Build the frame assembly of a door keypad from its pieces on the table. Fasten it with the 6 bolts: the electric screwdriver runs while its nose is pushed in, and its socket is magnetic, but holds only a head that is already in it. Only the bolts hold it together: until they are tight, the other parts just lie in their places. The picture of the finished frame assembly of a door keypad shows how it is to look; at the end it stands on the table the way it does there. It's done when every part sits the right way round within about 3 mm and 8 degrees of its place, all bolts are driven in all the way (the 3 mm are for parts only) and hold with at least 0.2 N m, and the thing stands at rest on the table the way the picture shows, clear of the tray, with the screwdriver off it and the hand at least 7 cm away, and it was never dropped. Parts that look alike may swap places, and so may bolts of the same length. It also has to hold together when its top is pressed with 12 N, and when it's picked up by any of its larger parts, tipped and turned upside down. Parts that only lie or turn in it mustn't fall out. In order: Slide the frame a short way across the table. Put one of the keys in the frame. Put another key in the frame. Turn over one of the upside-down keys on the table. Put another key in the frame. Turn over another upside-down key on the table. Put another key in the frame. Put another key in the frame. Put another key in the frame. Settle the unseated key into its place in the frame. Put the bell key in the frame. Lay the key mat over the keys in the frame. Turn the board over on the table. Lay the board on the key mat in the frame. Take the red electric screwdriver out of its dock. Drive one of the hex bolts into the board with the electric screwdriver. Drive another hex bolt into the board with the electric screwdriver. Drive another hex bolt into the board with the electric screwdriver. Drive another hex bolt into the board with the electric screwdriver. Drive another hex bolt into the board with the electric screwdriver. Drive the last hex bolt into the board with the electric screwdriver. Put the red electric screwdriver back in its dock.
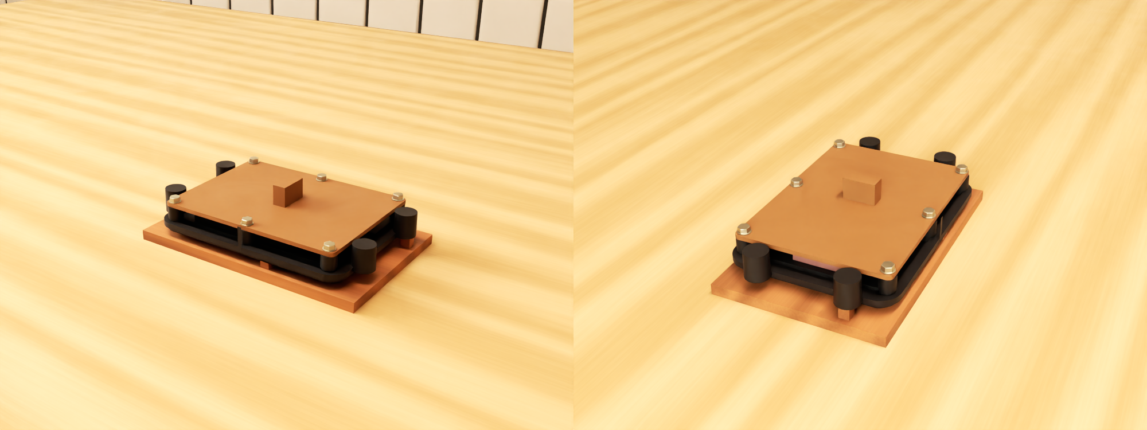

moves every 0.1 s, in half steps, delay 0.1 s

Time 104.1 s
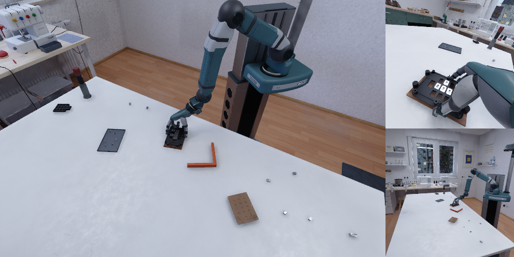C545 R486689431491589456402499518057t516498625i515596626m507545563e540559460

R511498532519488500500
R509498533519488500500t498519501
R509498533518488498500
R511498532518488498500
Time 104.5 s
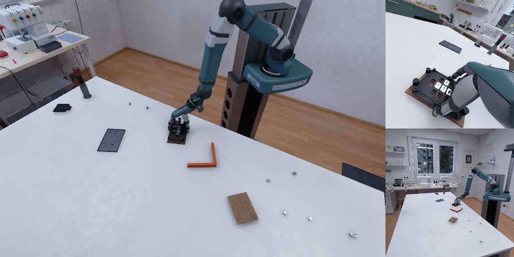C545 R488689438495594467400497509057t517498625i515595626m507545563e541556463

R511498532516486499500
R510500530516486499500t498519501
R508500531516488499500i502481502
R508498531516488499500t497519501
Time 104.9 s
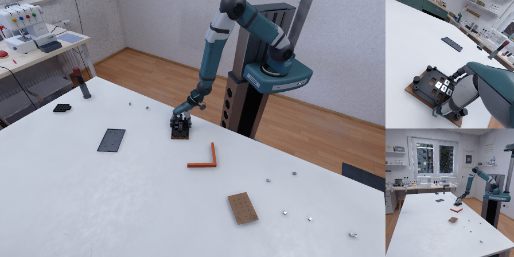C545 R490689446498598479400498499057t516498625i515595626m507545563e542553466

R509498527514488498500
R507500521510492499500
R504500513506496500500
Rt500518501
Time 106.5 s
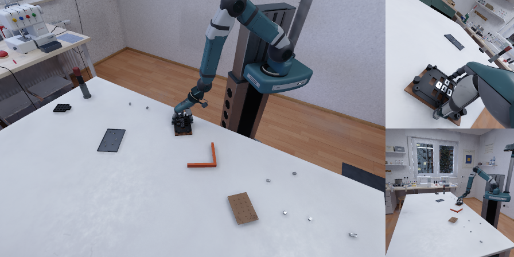C545 R492689451501599489400500491062t514495625i516599626m507545563e542552469

hold
Ri499503499m500500506
Rm500500506
hold
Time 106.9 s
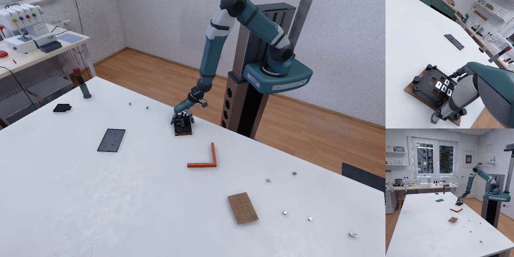C545 R492689451501599489400500491070t515489623i516604624m507544569e542552469

hold
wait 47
R500498500
R500482500
R501462502
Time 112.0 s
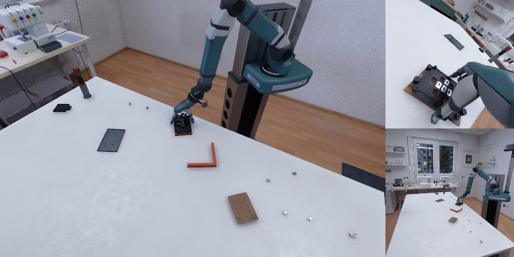C545 R492688451501599489400500491071t515488623i515606624m507544574e542551469

R503454501502496499500
R502456499506492500500
R499466496506490500500
R499476496506490500500
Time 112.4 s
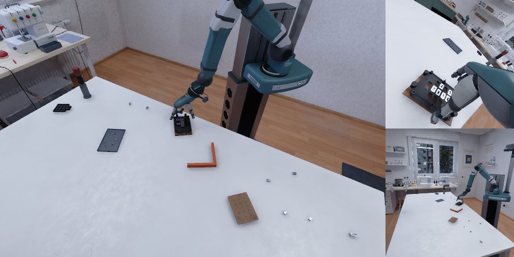C545 R492680452501600491401500488071t515488623i515606624m507544574e548544471

R499486498504492501500
hold
hold
R500502500500500500500
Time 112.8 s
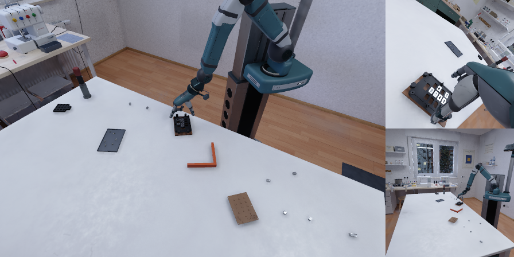C545 R492676451501600494401500483071t515488623i515606624m507544574e551542471

hold
hold
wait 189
R504500492500498500500t500513502i500493502
R513500470503488501500t501516500i500489502
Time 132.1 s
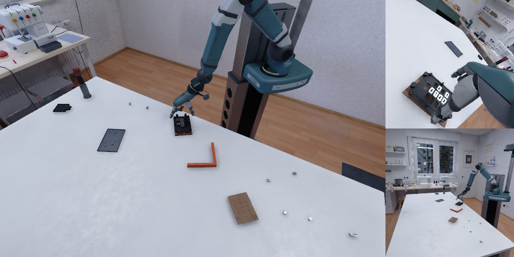C545 R492676451501600494401500483071t515489623i515605624m507544574e551542471

R523502448505478503500t500514498i500489501
R529504427506472504500t500509493i500488496
R534504417506468506500t501511486i500490491
R542504415506466506500t501510485i501487482
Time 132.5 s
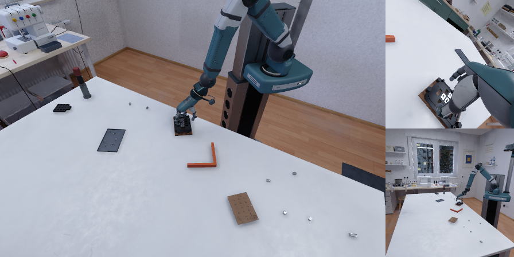C545 R497677439499600498406498466044t515507620i515589624m507544574e552542465

R548504415506466506500t501512489i501489486
R553504417506464506500t501512494i501490491
R557506418506464506500i501490498
R560506419504464507500t500503499i500495499
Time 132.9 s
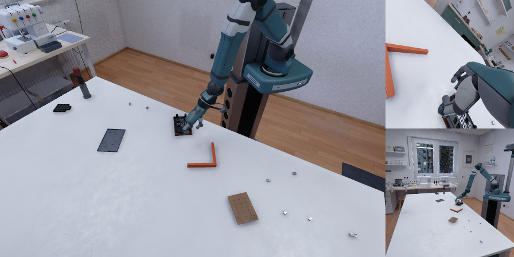C545 R507678422493600503418496442022t517522607i516574608m507544574e556543456

R562504421504466507500i501495500
R566504424505464509500i500498500
R569506429505464509500
R574506431504466507500i500499500
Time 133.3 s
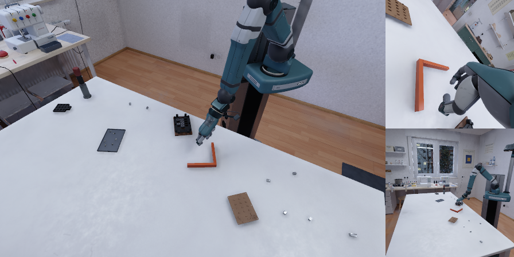C545 R520679406485599505437495422018t517523606i517568607m507544574e561544446

R579506434502466508500t501504499i501496499m500500498
R580508436503464510500t501507498i501493497m500500497
R581508440503464510500i501494498m500500497
R583506445503466510500t500499501i499503501m500500502
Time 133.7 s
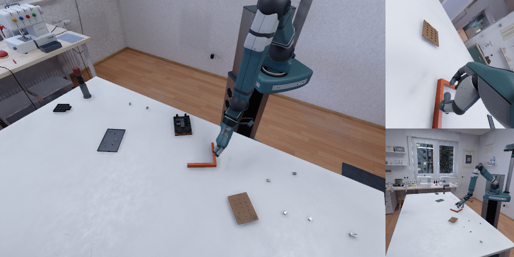C545 R536681393477597503460494408011t517528605i518563606m507544571e569545437

R584504449503466510500m500500502
R586504455503466510500i499505502
R589506458501466510500m500500501
R590506460501466510500
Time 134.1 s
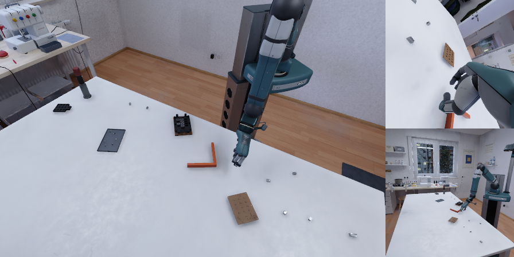C545 R553681382470595499486494401015t517526606i517567608m507544573e577546430

R589506464501466510500
R592506472501466510500
R596506477499466511500
R597506481499466511500
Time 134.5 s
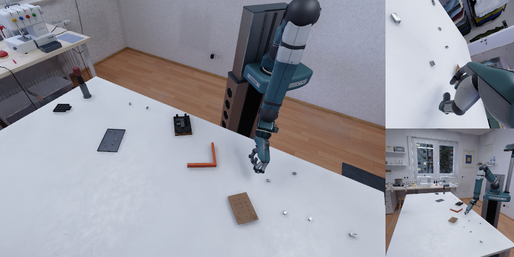C545 R572683375463593491513495401015t517526606i517568608m507544574e588547424

R596506485499466511500
R597506489499466511500
R598506491499464509500
R597506496497466509500
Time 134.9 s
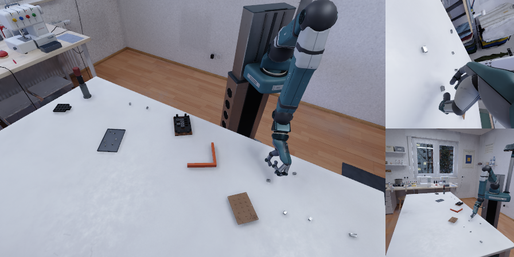C545 R592684372459589480539497408015t517526606i517568608m507544574e599548420

R594504499497466509500
R587502503497468509500
R576502507496472508500
R563504507497478505500
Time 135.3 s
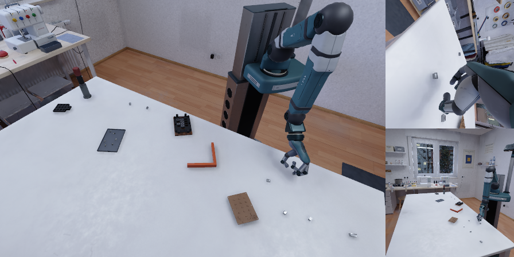C545 R611684372459585468560499420015t517526606i517568608m507544574e611550418

R548504505499484504500
R527502504
R511500501500498500500
hold
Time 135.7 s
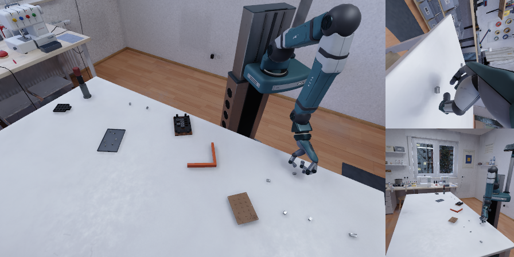C545 R619685372460584463568500427015t517526606i517568608m507544574e617551418

hold
R501500502500500500500
hold
R500500500
hold
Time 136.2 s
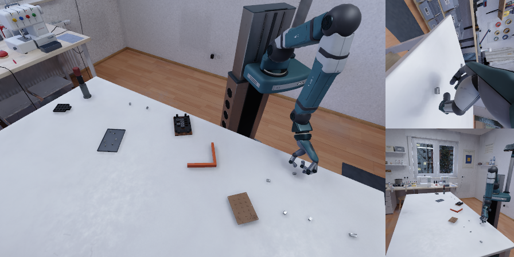C545 R619685372460584463568500427015t517526606i517568608m507544574e617551418

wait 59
R487496504500502500500
R463486510500508500500
R440474517500514500500
R423466523500520500500
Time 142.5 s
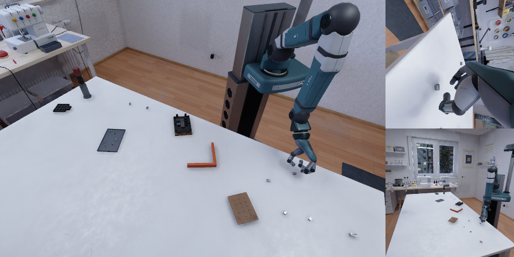C545 R616684373459584464566500425015t517526606i517568608m507544574e615549419

R412464527500524500500
R408466526500524500500
R402474523500526500500
R397488521500528500500
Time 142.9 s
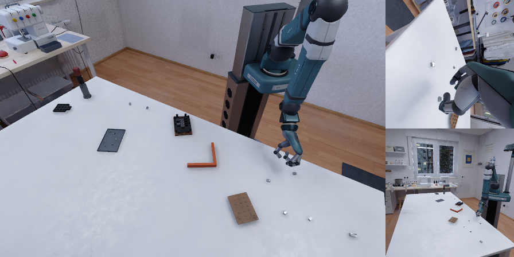C545 R598676379454584471553500415015t517526606i517568608m507544574e605542426

R394502524500530500500
R396512530499532498500
R398516535499532498500
R399516539499530498500
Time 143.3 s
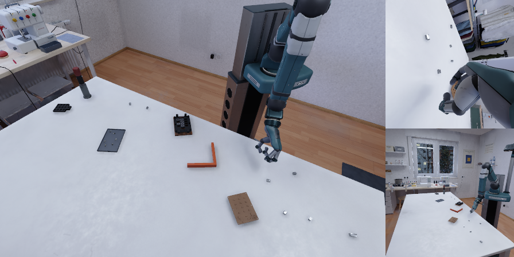C545 R577676385450585482533499405015t517526606i517568608m507544574e593542428

R403518544500530500500
R404520548499530498500
R408518553497532499500
R412516560497530499500
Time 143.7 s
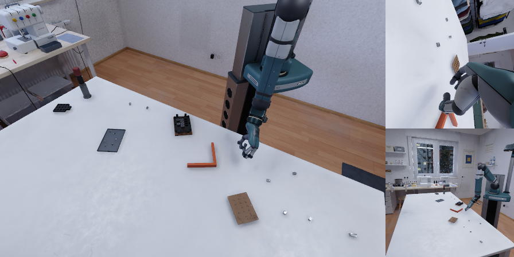C545 R557680394449586493510498401015t517526606i517568608m507544574e579545430

R416514565499530498500
R419514568499530498500
R420512570498530501500
R424512575498532501500
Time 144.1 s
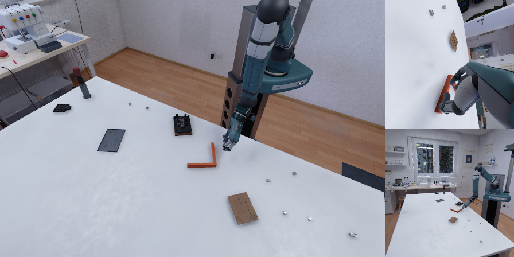C545 R539683408450587504487497401015t517526606i517568608m507544574e567548435

R429514578497532499500
R434516581497532499500
R441516584497532499500
R447516589497532499500
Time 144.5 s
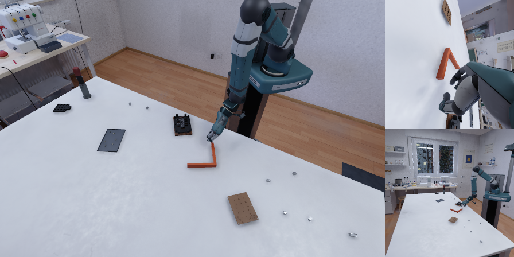C545 R525686424453587513464495407015t517526606i517568608m507544574e555551444

R458512579492532496500
R471510560487532494500
R485506538483530493500
R495502525480528492500
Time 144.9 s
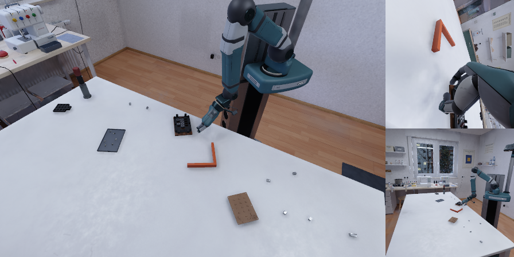C545 R516689440460590518443491419015t517526606i517568608m507544574e546554453

R501502516478528490500
R504502511478526490500
R503502510478526490500
R503502510476526491500
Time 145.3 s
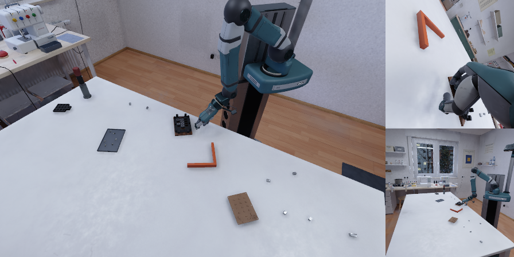C545 R517689443470595510426484434015t517526606i517568608m507544574e544555456

R504502511476526491500
R503500510476526491500
R502500508476526491500
R503502510476526491500
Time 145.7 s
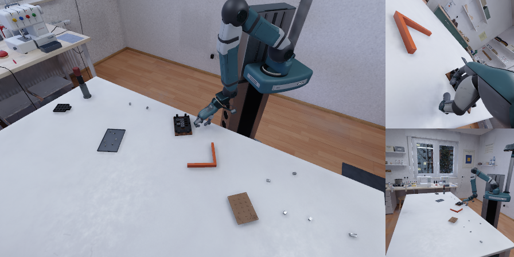C545 R518690444478597498414479454015t517526606i517568608m507544574e543556458

R503502510476526491500
R503502510476526491500
R503502510477526493500
R503500510477526493500
